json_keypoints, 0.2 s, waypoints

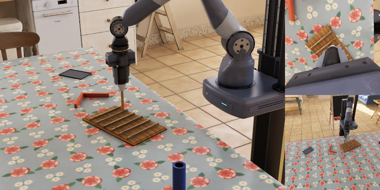R 491 -185 155, 1 -1 -100, -100 6 -1, 36. Base. Camera 1099 1287 773, -39 -83 -40, -90 44 -3
{"arm": {"points": [490.2, -183.3, 275.2, 518.6, -186.7, 155.4, 463.2, -183.3, 155.0]}, "base": [0.0, 0.0, 0.000]}

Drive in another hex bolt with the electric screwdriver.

{"arm": {"points": [489.9, -183.2, 270.6, 500.3, -185.4, 150.6, 480.4, -184.1, 150.6]}, "base": [-0.1, 0.1, 0.000]}
